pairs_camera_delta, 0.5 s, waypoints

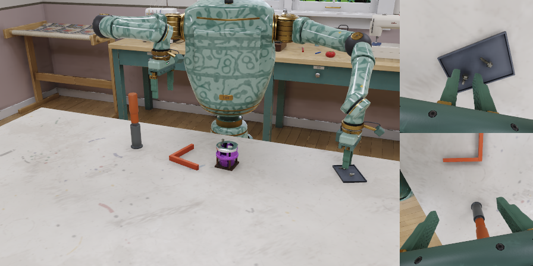R -134 -153 1515, 1 92 40, -44 36 -82, 96. L 504 103 1427, 1 92 40, -54 34 -77, 22. Base. Camera 705, -1 -92 -40

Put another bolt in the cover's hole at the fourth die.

L: position x=+0 y=+10 z=+4 rotation rx=+0.3 ry=+1.6 rz=+0.2 grip=+10 | base forward=+0 left=+0 turn_left=+0.0
